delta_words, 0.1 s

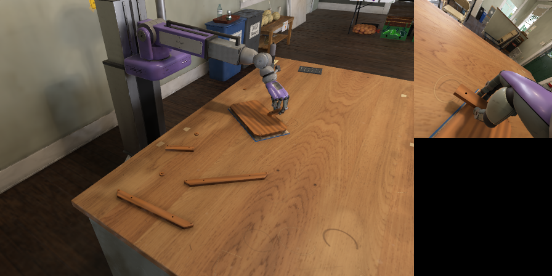R 313 615 1084, 1 100 1, 58 1 -82, 21, tips 14 27 122, 23 63 123, 6 64 123, -8 29 65, -17 31 58. Base. Camera 698, -1 58 82, 100 2 0

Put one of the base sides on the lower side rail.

R left 22 down 8 near 50 cw 8 close 15t501509498i499495499m500495498r500499499l501500501 B500500500
